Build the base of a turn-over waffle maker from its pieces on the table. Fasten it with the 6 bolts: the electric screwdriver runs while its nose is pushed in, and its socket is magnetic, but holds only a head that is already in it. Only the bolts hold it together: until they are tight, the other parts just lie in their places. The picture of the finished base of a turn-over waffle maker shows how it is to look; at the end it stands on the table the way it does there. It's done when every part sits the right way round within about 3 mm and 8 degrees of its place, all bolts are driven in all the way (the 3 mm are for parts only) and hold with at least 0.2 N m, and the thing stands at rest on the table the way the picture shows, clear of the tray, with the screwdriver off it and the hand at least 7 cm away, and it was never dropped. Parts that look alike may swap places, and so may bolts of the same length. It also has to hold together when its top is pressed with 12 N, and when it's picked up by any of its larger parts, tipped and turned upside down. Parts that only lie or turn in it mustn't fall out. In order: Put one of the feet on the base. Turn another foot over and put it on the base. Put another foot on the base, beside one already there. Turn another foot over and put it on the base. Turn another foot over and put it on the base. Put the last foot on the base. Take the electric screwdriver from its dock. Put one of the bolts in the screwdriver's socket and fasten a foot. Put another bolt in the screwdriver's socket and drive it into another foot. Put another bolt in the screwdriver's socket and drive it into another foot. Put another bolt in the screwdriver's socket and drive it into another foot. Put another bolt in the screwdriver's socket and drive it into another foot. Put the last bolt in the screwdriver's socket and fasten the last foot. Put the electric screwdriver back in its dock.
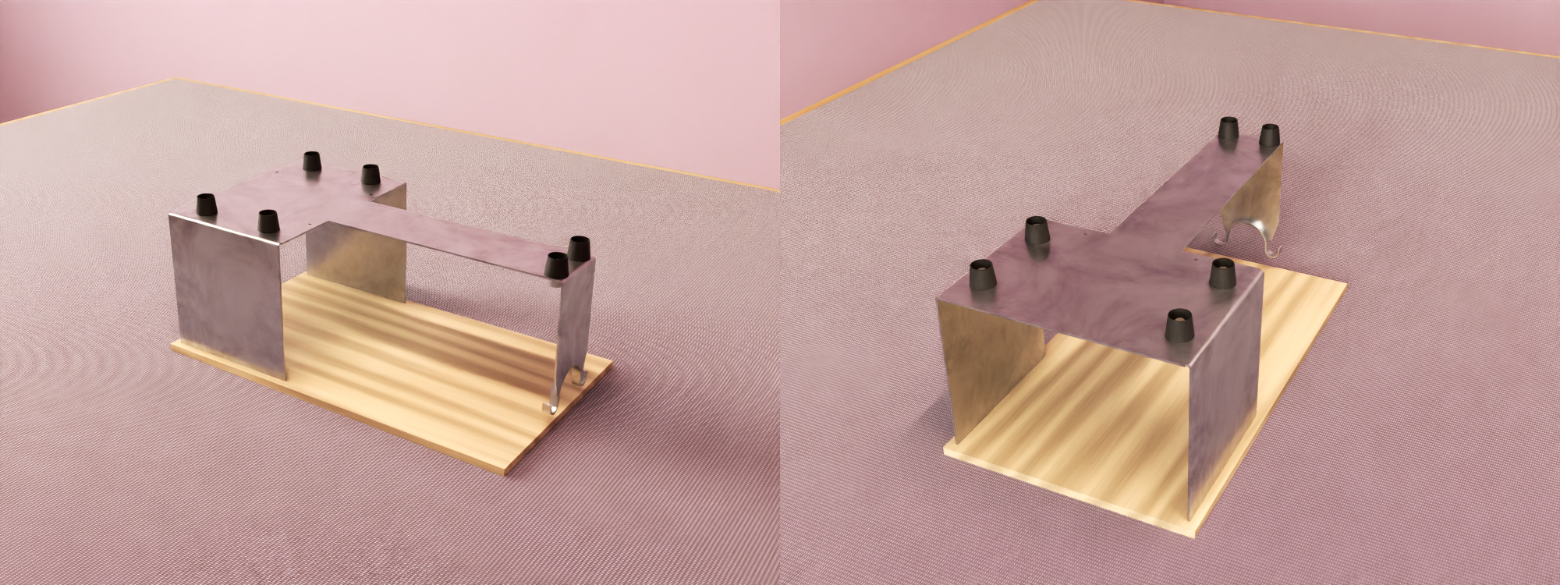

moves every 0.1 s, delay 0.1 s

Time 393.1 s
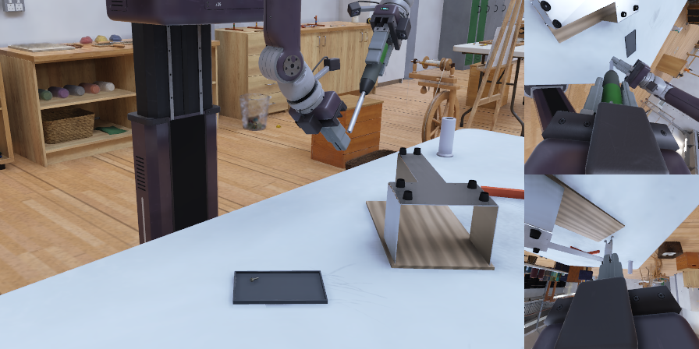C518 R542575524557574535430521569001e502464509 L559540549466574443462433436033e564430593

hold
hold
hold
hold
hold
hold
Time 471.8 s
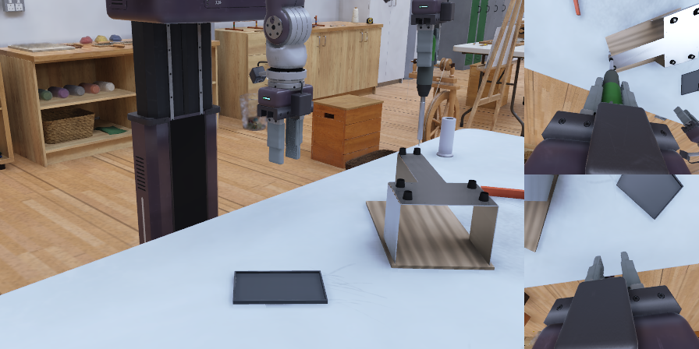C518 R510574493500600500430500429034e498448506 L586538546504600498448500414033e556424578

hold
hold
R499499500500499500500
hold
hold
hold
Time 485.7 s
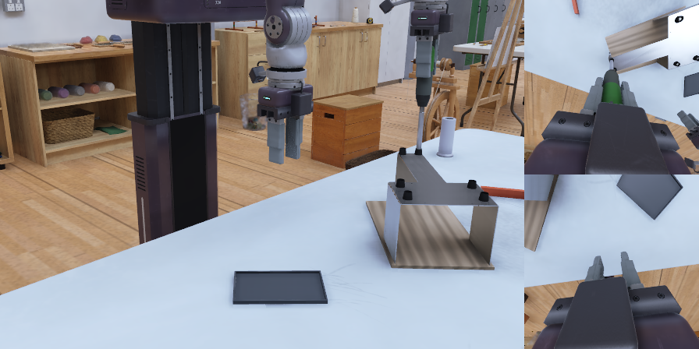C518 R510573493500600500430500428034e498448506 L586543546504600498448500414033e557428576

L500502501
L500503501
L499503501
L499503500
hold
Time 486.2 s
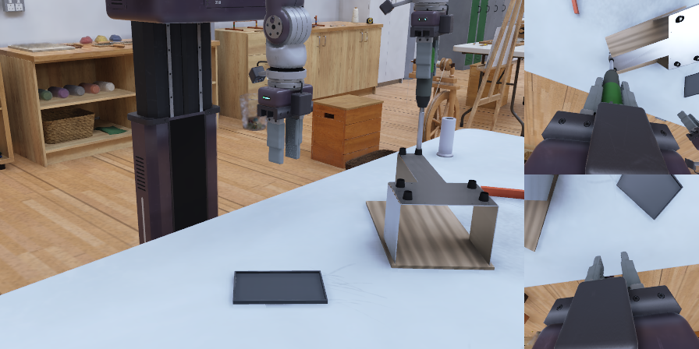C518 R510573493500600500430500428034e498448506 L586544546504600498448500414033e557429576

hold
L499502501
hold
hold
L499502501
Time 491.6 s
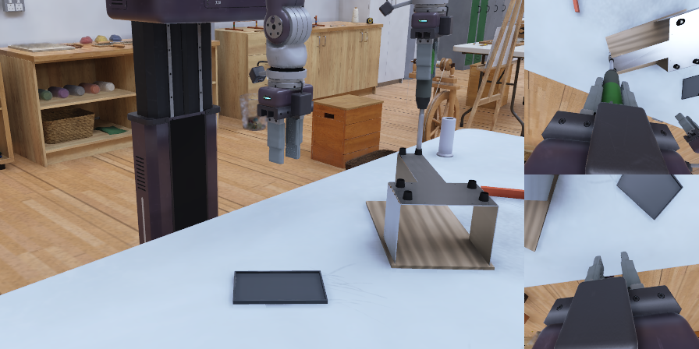C518 R510573493500600500430499428034e498448506 L587545546504600498451500413033e558429576

hold
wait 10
L499498500
L499496500
L499495501
L499495501
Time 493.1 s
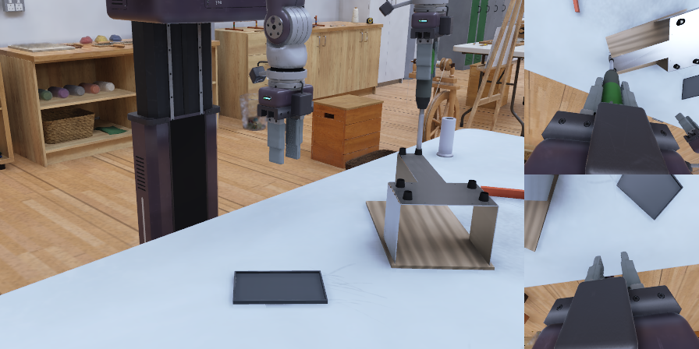C518 R511573493500600500430499428034e498448506 L587544546504600498451500413033e558429576

hold
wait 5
L499498501
hold
hold
hold
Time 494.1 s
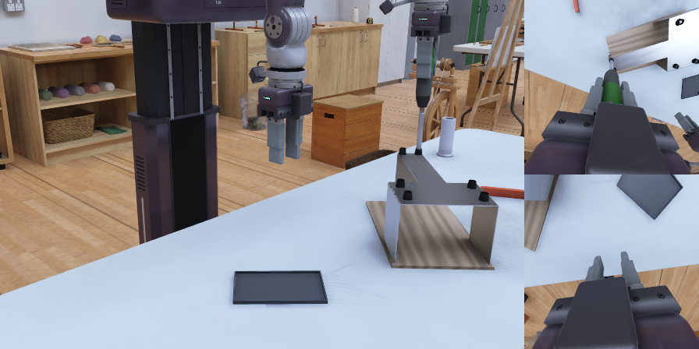C518 R510573493500600500430500428034e498448506 L587544546504600498451500413033e557429576

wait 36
L499490501
L500479502
L506477514500499500500
L513483530500497500500
L518491541500496500500
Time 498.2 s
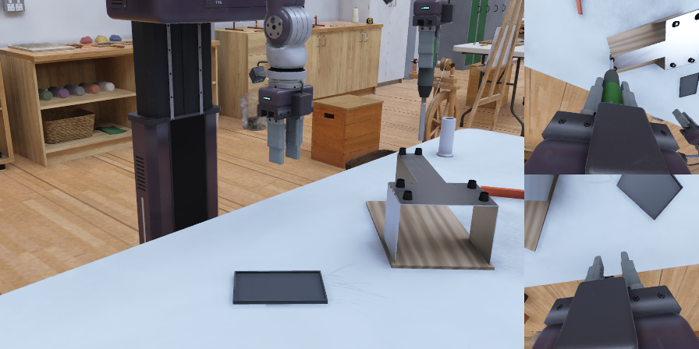C518 R510573493500600500430500428034e498448506 L588538548504600498452500412033e556424579

L521495546501496500500
L522497547501496500500
L522497547500496500500
L521497547500496500500
L521497547501496499500
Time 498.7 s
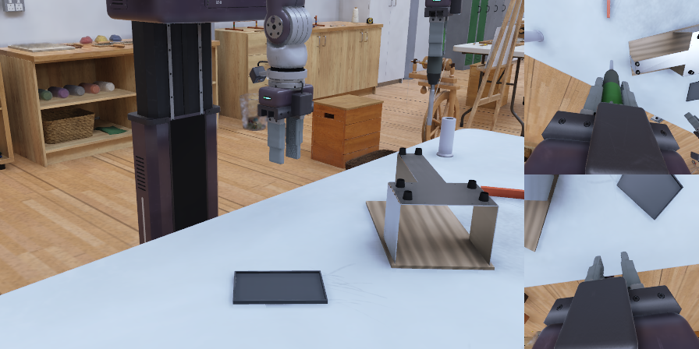C518 R511573493500600500430499428034e498448506 L600535571503600497458499409033e564420593

L521497546501496499500
L520497545501496500500
L520498546501496500500
L521498547501496499500
L520498547500496499500
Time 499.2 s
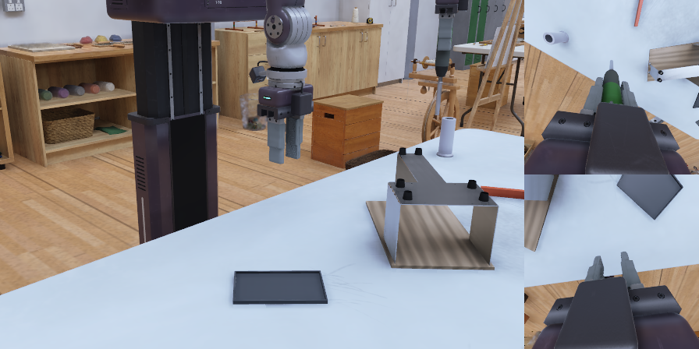C518 R511573493500600500430499428034e498448506 L612535596503600498465499406033e570420608

L520497546500496500500
L520497546501495500500
L522497546501495499500
L521498546501496499500
L521498546501496499500
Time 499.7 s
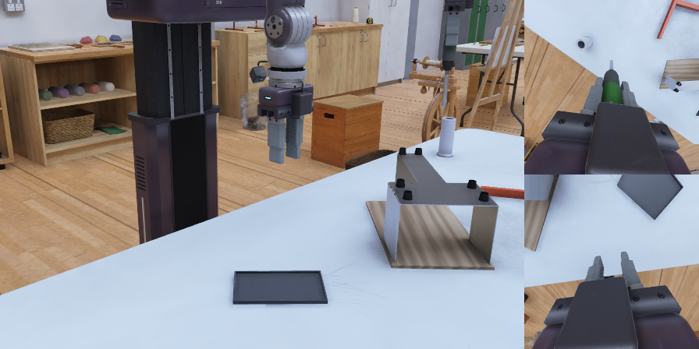C518 R511573493500600500430499428034e498448506 L624534621503600498473499404033e576424623

L520499545501496499500
L520501544500496499500
L515508533
L507516518501499500500
L502513507501499499500
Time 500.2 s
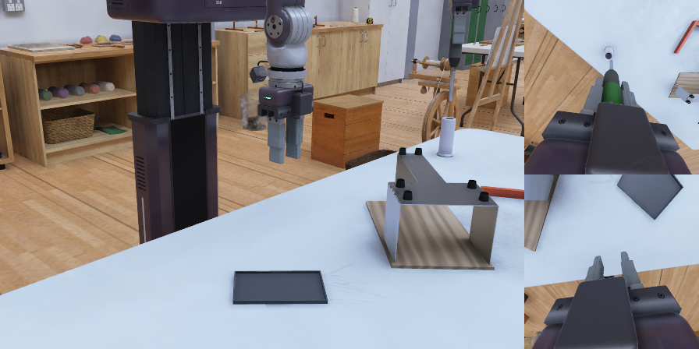C518 R511573493500600500430499428034e498448505 L635536643504600498479499402033e581433636

L500504501
R498500500
L498498500
hold
hold
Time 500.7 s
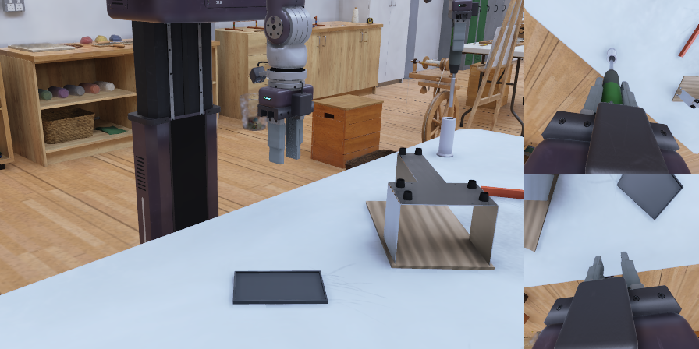C518 R510574493500600500430499428034e498449505 L636540645505600499480500402033e582436637

hold
hold
hold
L498499500
L499505500
L500513499
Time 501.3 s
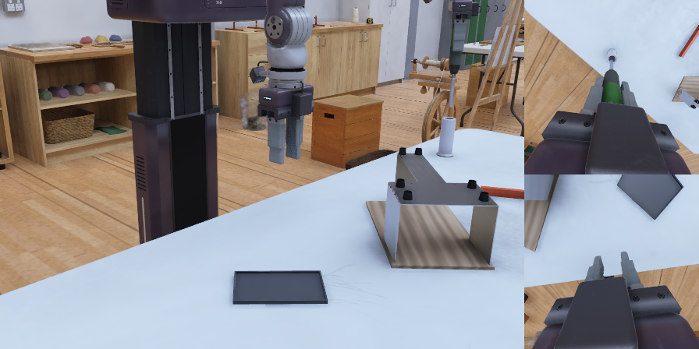C518 R511574493500600500430499428034e498449505 L636540645504600499480500402033e582436637

L500519499
L499524500
L499528500
L498531500
L498532500
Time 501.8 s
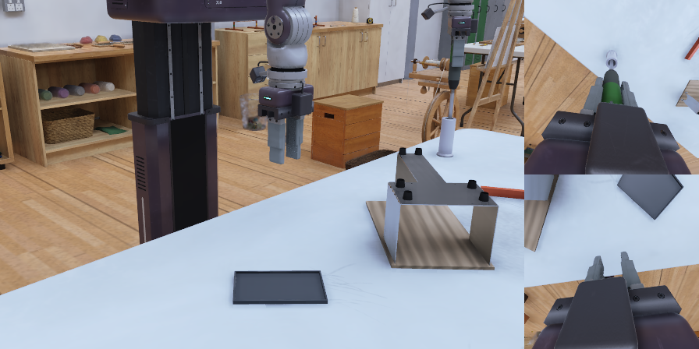C518 R511574493500600500430499428034e498449506 L636553645504600499480500402033e586445637

L498532500
L499527499
L498521499
L498510500
hold
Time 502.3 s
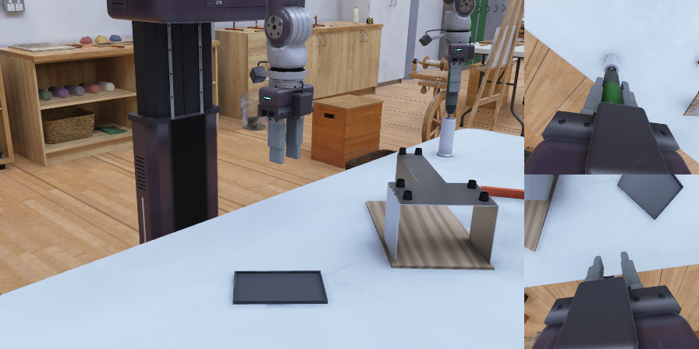C518 R511573493500600500430499428034e498449505 L636570645504600499480500402033e589459638

L499497500500500500500
hold
hold
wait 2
L498498500
L498500500
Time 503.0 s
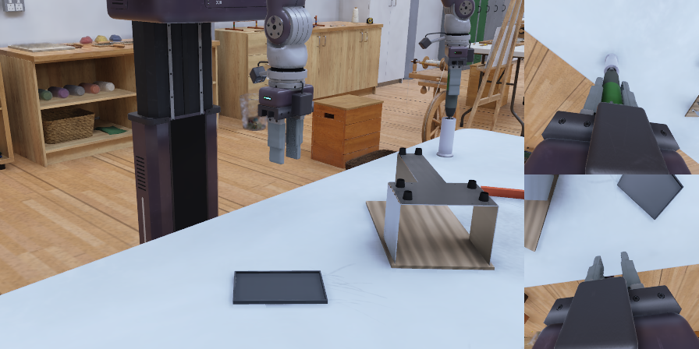C518 R511574493500600500430499428034e498449506 L636571645504600499480500402033e589460638

L498501500
L499502500
L499502500
L498502500
L498502500
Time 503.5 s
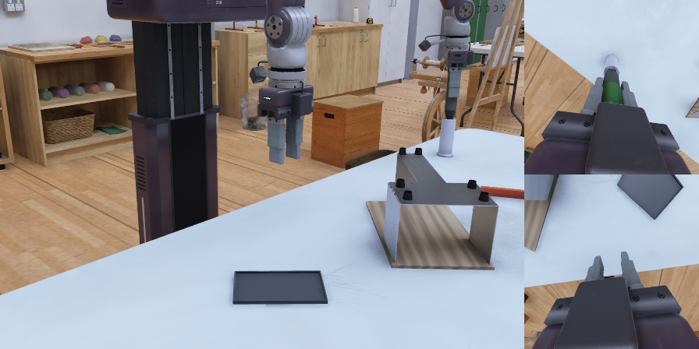C518 R511574493500600500430499428034e498449505 L636572645504600499480500402033e590461638

L498503500
L499503500
L499502500
L499502500
L499498500
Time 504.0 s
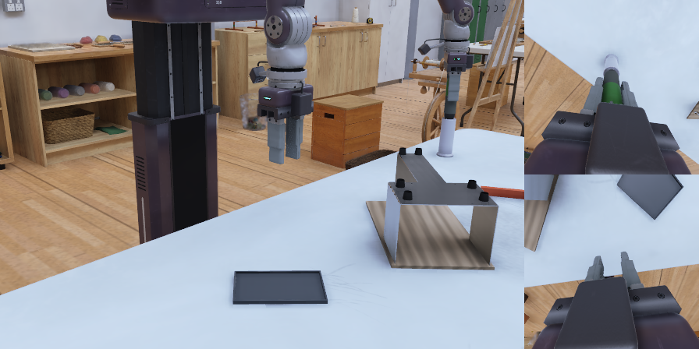C518 R510573493500600500430499428034e498449505 L636575645504600499480500402033e590464638

hold
hold
hold
hold
hold
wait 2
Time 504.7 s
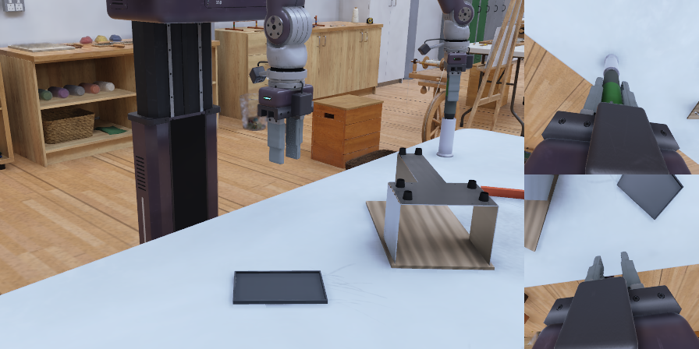C518 R511574493500600500430499428034e498449506 L636575645504600499480500402033e590464638

L499498501
L498498501500500499520
L498499501
L497499500501500500500
L498499500
hold
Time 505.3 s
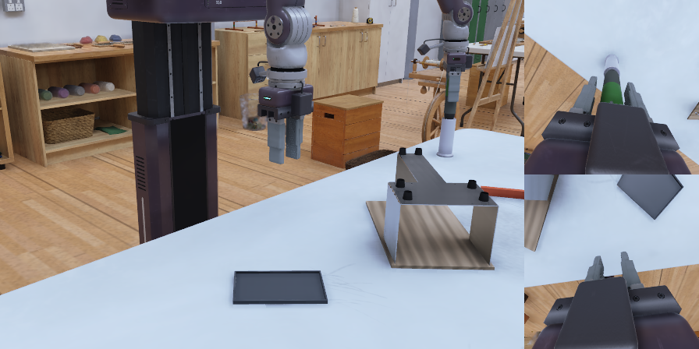C518 R511573493500600500430499428034e498449506 L636575645504600499480500402053e590463638

hold
hold
L498492500
L498482500
L499469500
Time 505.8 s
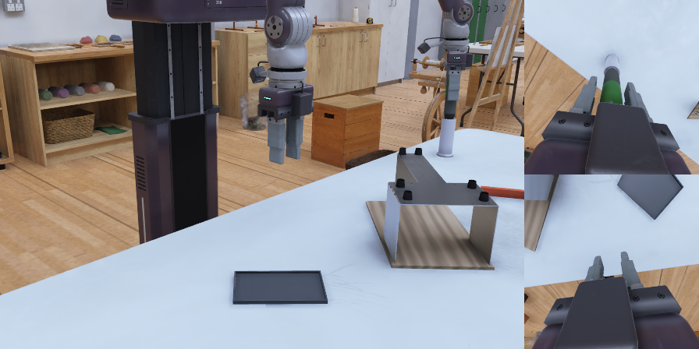C518 R511574493500600500430499428034e498449506 L636573645504600500480500402053e590462638

L499459500
L499453500
L499452500
L499459500
L498469500
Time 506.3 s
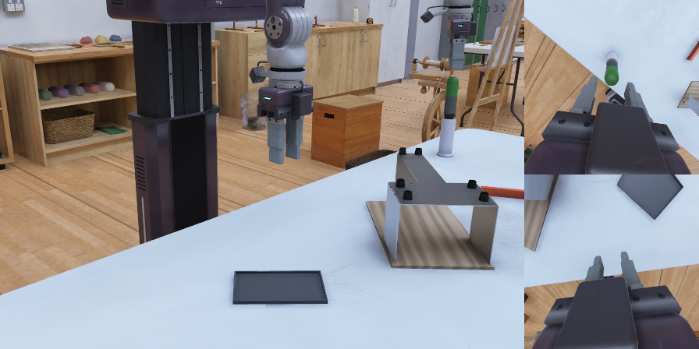C518 R510574493500600500430499428034e498449505 L636551645505600500480501402053e586445637

L498481500
L499491500
hold
hold
L498499500
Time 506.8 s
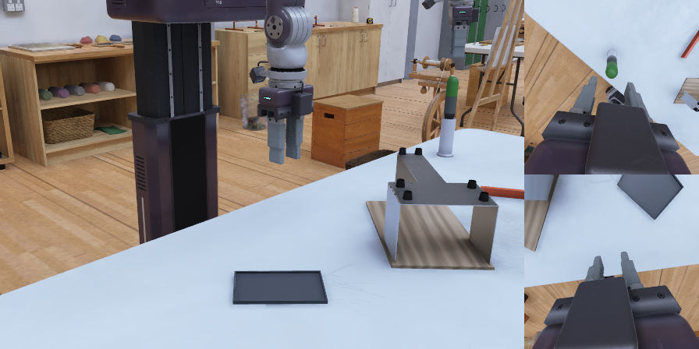C518 R511574493500600500430499428034e498449506 L636544645504600500480500402053e584439637

hold
hold
hold
hold
hold
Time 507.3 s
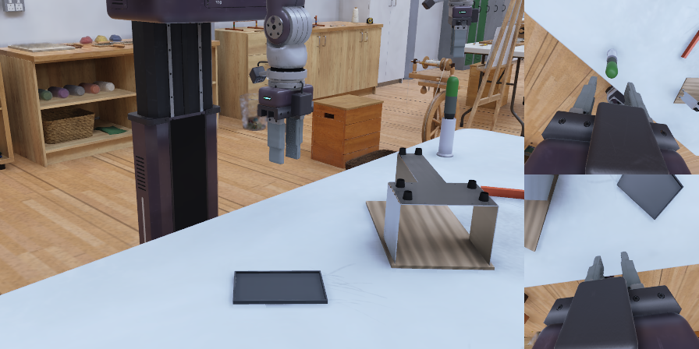C518 R511574493500600500430499428034e498449506 L636544645504600500480500402053e584439637

hold
hold
hold
hold
hold
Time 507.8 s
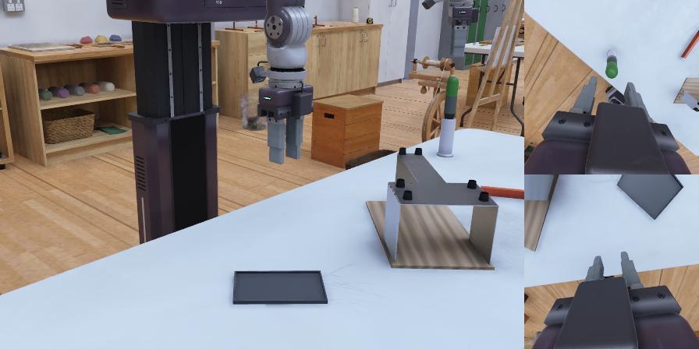C518 R511574493500600500430499428034e498449506 L636544645504600500480500402053e584439637

done
